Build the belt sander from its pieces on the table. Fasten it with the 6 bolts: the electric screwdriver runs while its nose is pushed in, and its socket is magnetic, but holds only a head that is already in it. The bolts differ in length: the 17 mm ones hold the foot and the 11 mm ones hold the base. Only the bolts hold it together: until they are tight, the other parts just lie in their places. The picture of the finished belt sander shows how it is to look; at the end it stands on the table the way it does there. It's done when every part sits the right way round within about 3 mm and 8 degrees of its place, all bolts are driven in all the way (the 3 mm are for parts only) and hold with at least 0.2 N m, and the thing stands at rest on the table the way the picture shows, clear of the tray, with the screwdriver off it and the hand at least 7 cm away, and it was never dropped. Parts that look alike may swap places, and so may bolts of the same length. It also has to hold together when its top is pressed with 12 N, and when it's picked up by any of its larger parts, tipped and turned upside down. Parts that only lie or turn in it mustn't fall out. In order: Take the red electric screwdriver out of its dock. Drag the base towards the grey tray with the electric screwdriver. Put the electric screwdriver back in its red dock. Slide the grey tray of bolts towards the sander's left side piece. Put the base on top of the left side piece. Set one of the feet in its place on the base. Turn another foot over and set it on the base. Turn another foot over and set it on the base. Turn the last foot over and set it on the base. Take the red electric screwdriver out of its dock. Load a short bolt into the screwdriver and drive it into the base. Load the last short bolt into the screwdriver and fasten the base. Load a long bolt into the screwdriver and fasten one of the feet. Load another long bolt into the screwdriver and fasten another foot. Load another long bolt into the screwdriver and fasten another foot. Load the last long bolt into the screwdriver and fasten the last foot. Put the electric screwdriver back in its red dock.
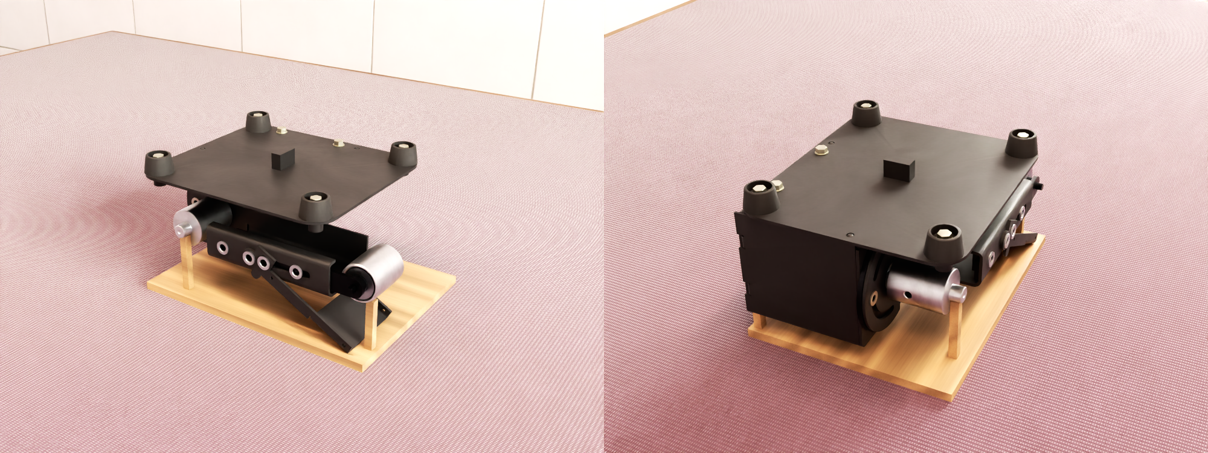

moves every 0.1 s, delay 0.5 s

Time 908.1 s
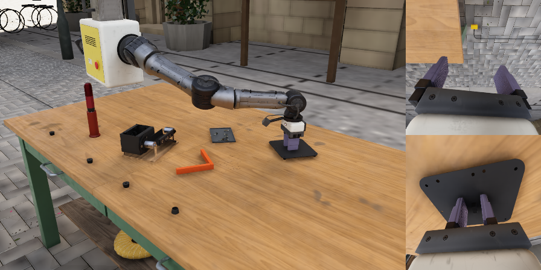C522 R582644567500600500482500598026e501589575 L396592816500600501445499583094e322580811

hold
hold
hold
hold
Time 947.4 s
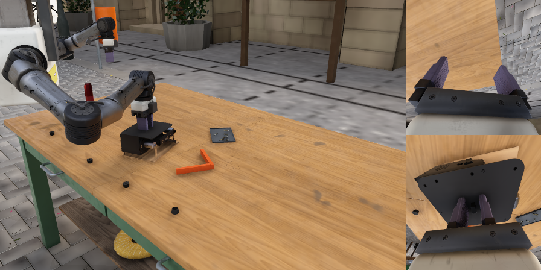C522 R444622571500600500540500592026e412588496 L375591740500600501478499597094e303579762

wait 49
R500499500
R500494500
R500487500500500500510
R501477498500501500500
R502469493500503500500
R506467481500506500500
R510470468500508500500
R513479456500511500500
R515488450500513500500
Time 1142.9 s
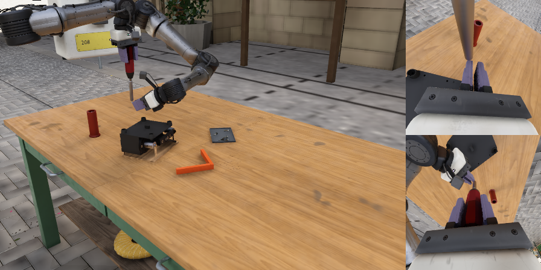C522 R433560580504600509424508435030e363525533 L433607592414542529530495595008e502583655

hold
hold
hold
hold
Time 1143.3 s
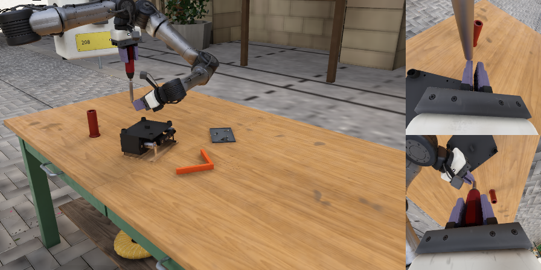C522 R433560580504600508424508435030e363525533 L433607592414542529529495595008e502583655

hold
hold
hold
hold
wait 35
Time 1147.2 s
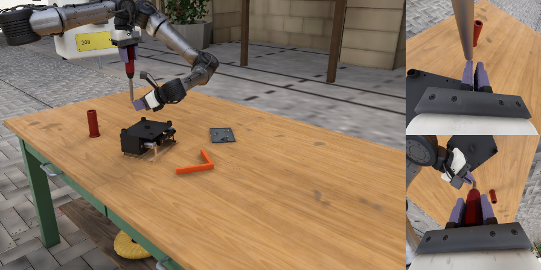C522 R433560580504600508424508435030e363525533 L433607592414542529529495595008e502583655

hold
hold
hold
hold
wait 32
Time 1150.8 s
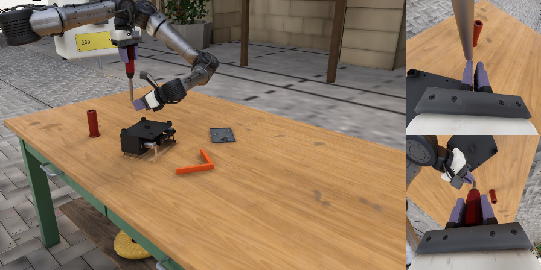C522 R433560580504600508424508435030e363525533 L433607592414542529529495595008e502583655

hold
hold
hold
hold
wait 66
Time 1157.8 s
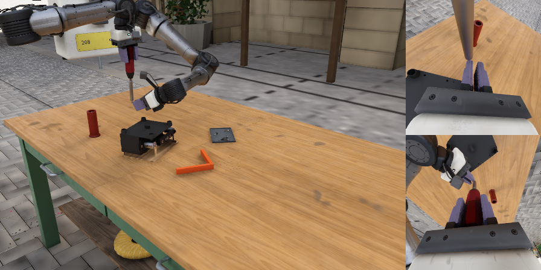C522 R433561580503600508424508435030e363525533 L433607592414542529529495595008e502583655

hold
hold
hold
hold
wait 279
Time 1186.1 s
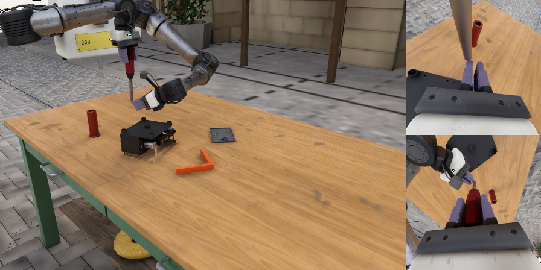C522 R433561580503600508424508435030e363525533 L433607592414541529529495595007e502583655

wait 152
R500498500
R501496499
R501493498
R501491497
R500491497 L501500500
R500491497 L502500500500500500503
R500492497 L506500498500500500503
R501493497 L511500496500500500503
L516499494500500500497
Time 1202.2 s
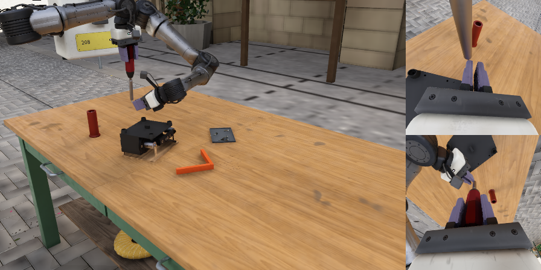C522 R433559579504600508424508435030e363524533 L433607592414541529529495595008e502583655

L519499493
R500499501500501500500 L517498493500500501500
R499499501500503500500 L514496494501500503500
R498500502500511501500 L508489496502500507500
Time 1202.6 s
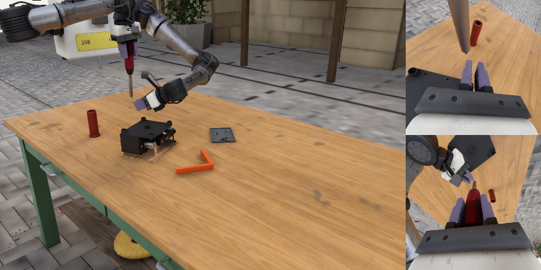C522 R433556578504600508424508435030e363522533 L435607591414541529529495595011e502582655

R497501504500520502500 L503482497502500511500
R497500506500526503500e501492501 L499478499502501513500
R497500506500529503500 L498477499503501513500
R496500506500531503500 L498476499503501514500
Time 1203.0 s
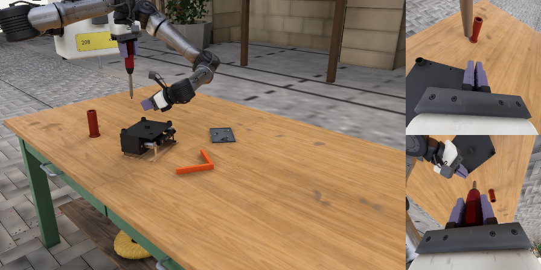C522 R433556578504600508423508437030e363522533 L442606588413540529530496595004e503581655

R496500506500532503500 L498476499503500514500
R497500506500532503500 L498479499502500512500
R497501506500532503500 L499483500502501510500
R497500506500531502500e500492501 L500489499501501507500
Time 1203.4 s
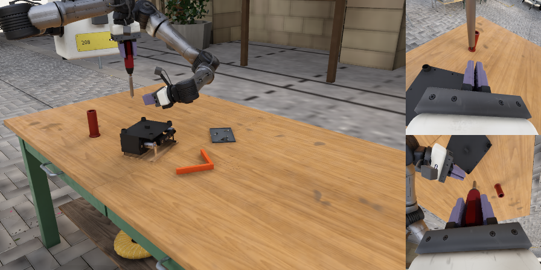C522 R432556580503600506406505466030e363520533 L442598588408524530531498595004e502582654

R496500506500531502500 L500495499501500504500
R496500506500532502500
R497500506500532502500
R497499506500532502500 L500500500
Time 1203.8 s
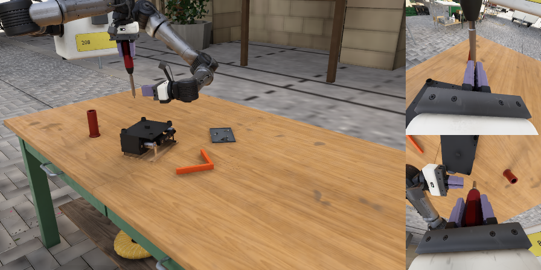C522 R430557583501600505401501511030e364518534 L442589587405507532532500595004e500584654

R497500506500532502500
R496501506500532502500e501490502 L499500500
R496501507499531502500 L498500501
R496500507499531501500 L495499502
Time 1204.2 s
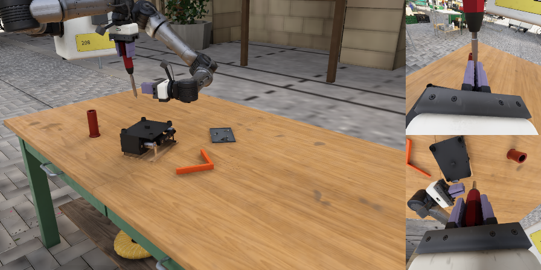C522 R429557585501600504415498553030e364515534 L442588587405503532532500595004e500585654

R497501507499532501500 L492500503
R497501506500532501500 L490500504
R497500506500532501500 L490500503
R496500506499532501500 L492500502
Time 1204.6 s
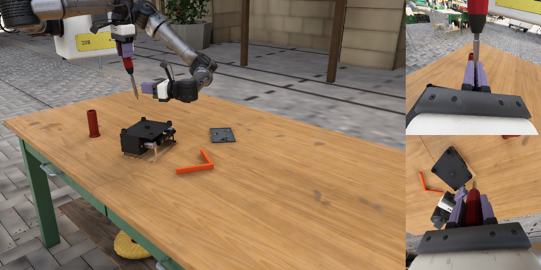C522 R427558588500600503447497585030e365512535 L441588587405503532532500595004e500584654

R497500506499531501500 L494500501
R498501505499526500500e502491503 L497500501
R498500504500519500500
R499499502500510500500
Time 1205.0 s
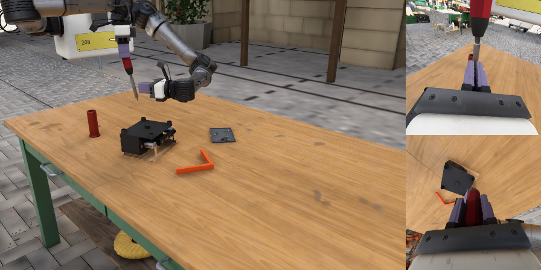C522 R426558591499600502490498599030e365509536 L438588589405503532532500595004e499585655

R499499501500504500500 L500500500
hold
hold
hold
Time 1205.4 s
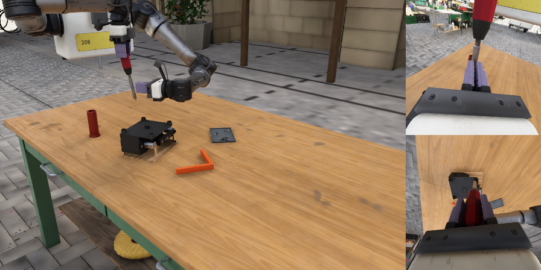C522 R425559593499600501527499596030e366506537 L436588589405503532532500595004e499586655

hold
hold
hold
hold
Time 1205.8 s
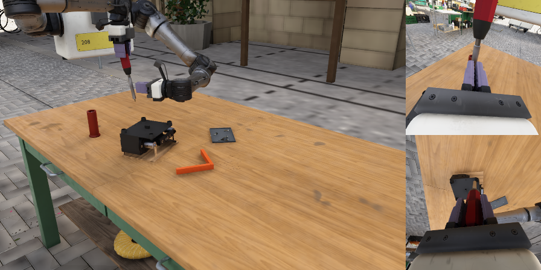C522 R425559594499600501530499595030e366506537 L436588589405503532532500595004e499586655

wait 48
L499500500
L498500501
L497500502
L496499503
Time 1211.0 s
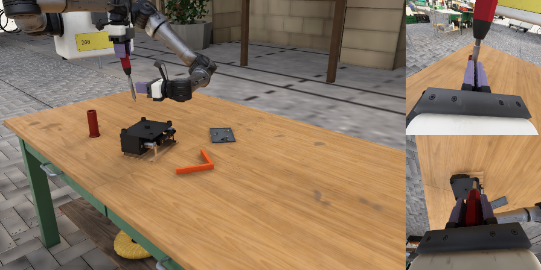C522 R425559594499600501530499595030e366506537 L436588589405503532532500595004e499586655

L495499503
L495499503
L495499502
L495499501
L495500501
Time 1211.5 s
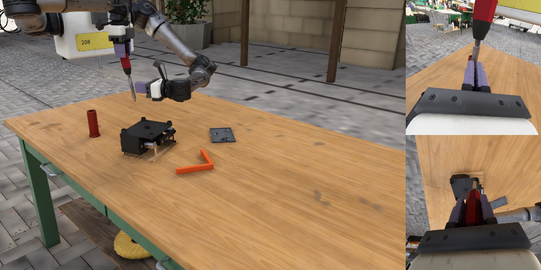C522 R425559594499600501530499595030e366506537 L435588590405503532532500595004e499586655

L495500502
L495500502
L495500503
L494500503
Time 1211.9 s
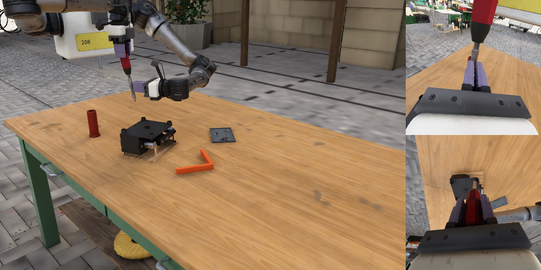C522 R425559594499600501530499595030e366506537 L433587591405503532532500595004e498587656

L493500503
L493500502e501499499
L493500502
L493500502
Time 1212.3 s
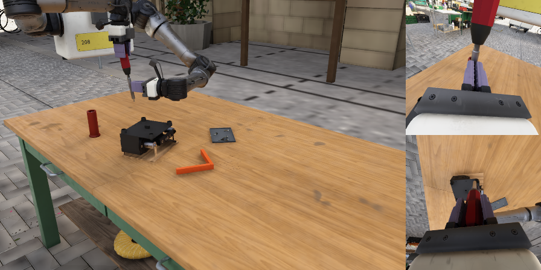C522 R425559594497600502530499595030e366506537 L431587591405503531531500595004e498587656

L492500503
L492500503
L493500503
L493500502
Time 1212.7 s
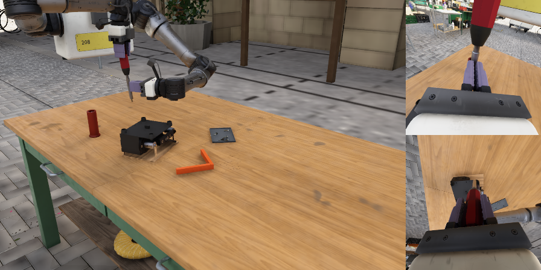C522 R424559594496600502530499595030e366506537 L429587592405503531531500595004e499587656

L494500502
R503500499
R504499499
R503499498
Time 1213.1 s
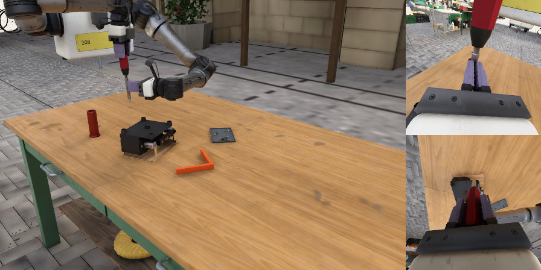C522 R424559594496600502530499595030e367506537 L427587593405503531531500595004e498587656

R503499498
L497500501
R502498499
hold
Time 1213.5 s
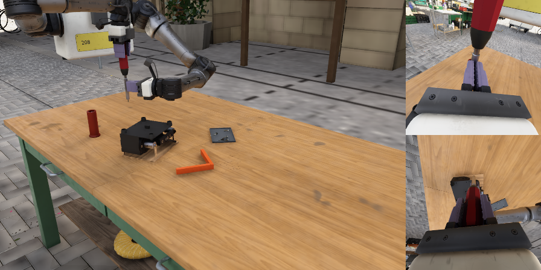C522 R424559594496600502530499595030e367506537 L426587593405503531531500595004e498588656

hold
hold
hold
hold
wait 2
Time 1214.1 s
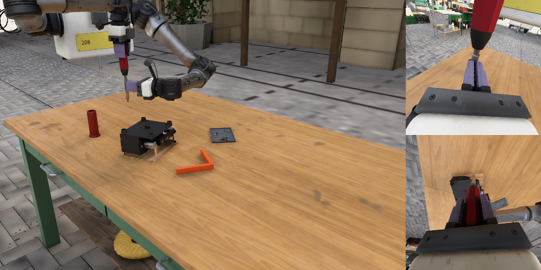C522 R424559594497600502530499595030e366506537 L426587593405503531531500595004e498588656

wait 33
L497500502
L496501502
L495501502
L495501502
L495501502
L496501501
hold
L499500500
L502500499
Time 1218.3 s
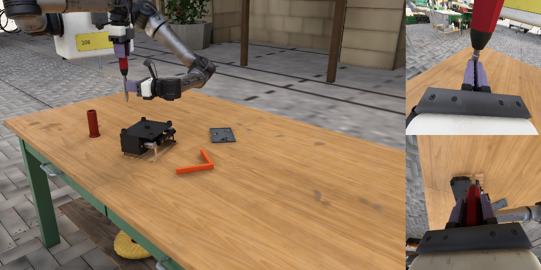C522 R424559594496600502530499595030e366506537 L426587593405503531531500595004e498588656

L505500498
L509499497
L515498495
L521496494
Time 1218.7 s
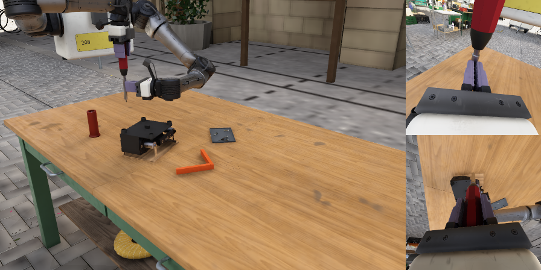C522 R424559594497600502530499595030e366506537 L425588593405503531531500595004e498588656

L522494493
L517495494
L510497496
L504499498
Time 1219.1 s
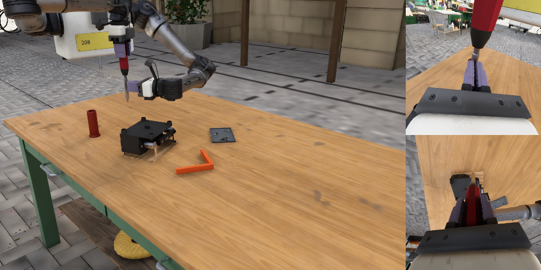C522 R425559594499600501530499595030e366506537 L429587592405503531532500595004e498587656

hold
L500499500
hold
hold
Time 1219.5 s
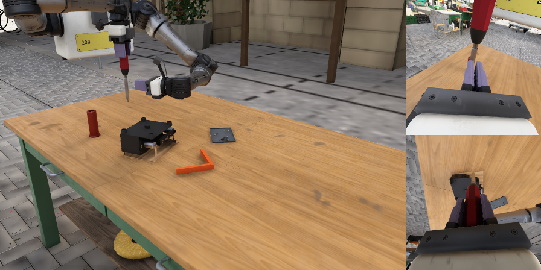C522 R425559594499600501530499595030e366506537 L436585590405503531531500595004e500585655

hold
hold
hold
hold
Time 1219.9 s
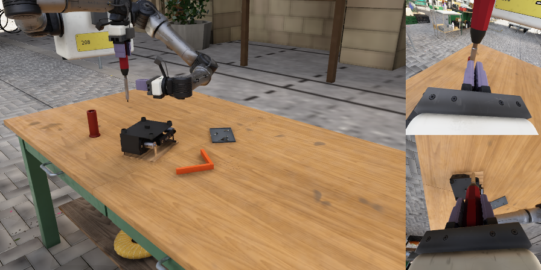C522 R425559594499600501530499595030e366506537 L436585590405503532532500595004e500585655

hold
hold
hold
hold
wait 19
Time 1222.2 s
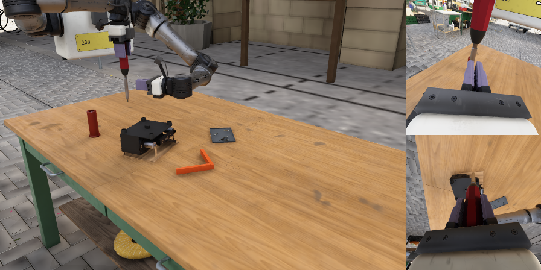C522 R425559594499600501530499595030e366506537 L436585590405503532532500595004e500585655

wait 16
L502500499
L509498497500500499500
L519495494500500498511
L534495491502499493500
L546497490503499487500
L554504493504498481500
L555512497505497476500
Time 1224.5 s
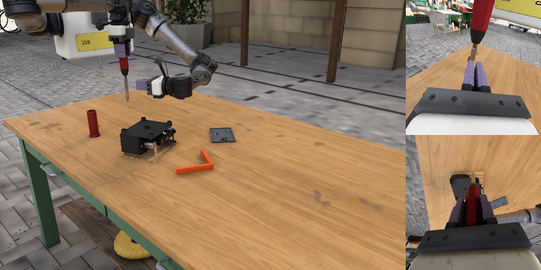C522 R425559594499600501530499595030e366506537 L437585589405503532532500595004e500584655

L555519500506496472500
R501500499500501500500 L555523501506494469500
R504504491500504500500 L555527502506492466500
R509510482500508500500 L555529503505490465500e516474512
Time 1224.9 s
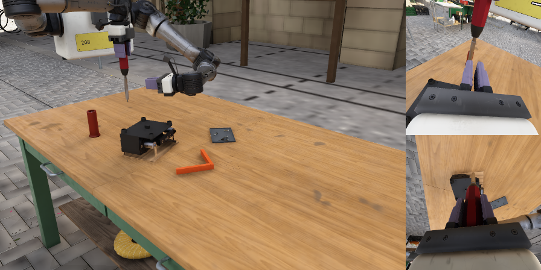C522 R425559594499600501530499595030e366506537 L452584586406514531530494595015e506575654

R514519471500514500500 L554531504503488465500
R518525464500518500500 L553532504502486465500
R515526470500515500500 L552533505501484466500
R508521482500509500500e500510498 L550534504499484468500
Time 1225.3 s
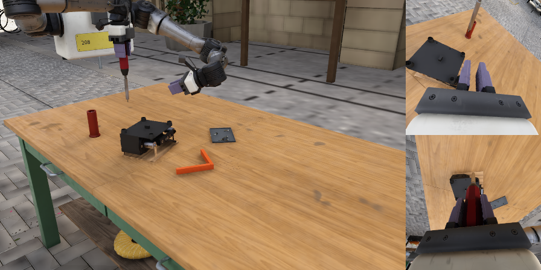C522 R425559593499600501531499595030e366507536 L475592586416548527517475595015e513565657

R503514494500504500500 L549537505497484470500
R501507498 L547539505496484472500
R500504500 L541543505496486475500
R500502500 L533544504495488479500
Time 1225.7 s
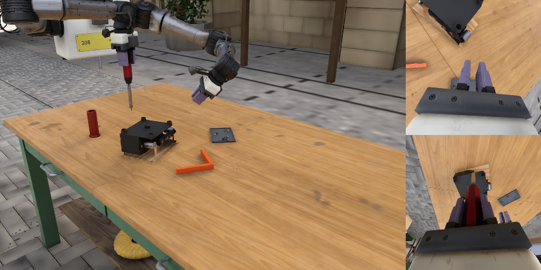C522 R432568581499600501550499587030e364513534 L497605588445582518485469594015e518557663

R500502500 L522538502496491485500
L513529501497493490500
L505516500498497495500e499503500
hold
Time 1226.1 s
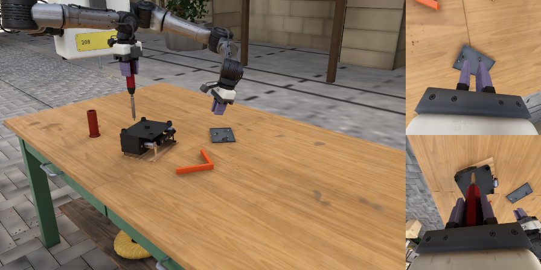C522 R433573578499600502554499584030e365515534 L517620591480598506454485587015e519558668

L500500500
hold
hold
hold
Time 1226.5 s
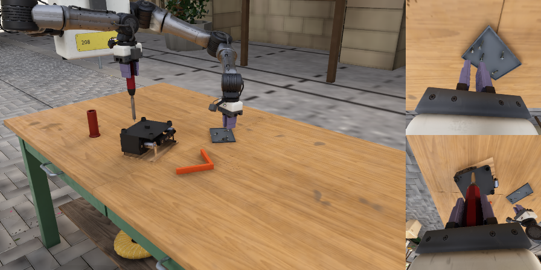C522 R433574578499600502554499584030e365516534 L526634592499600501442499582015e518562669

hold
hold
hold
hold
hold
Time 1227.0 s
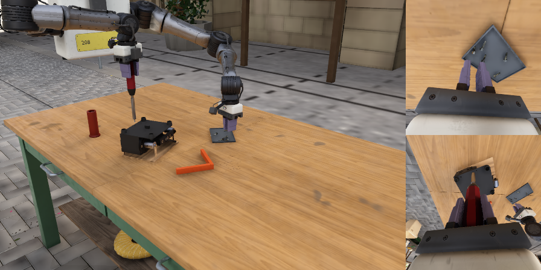C522 R433574578499600502554499584030e365516534 L526634592500600500442500582015e518561669

hold
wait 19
R500501499
R500502498
R500503498
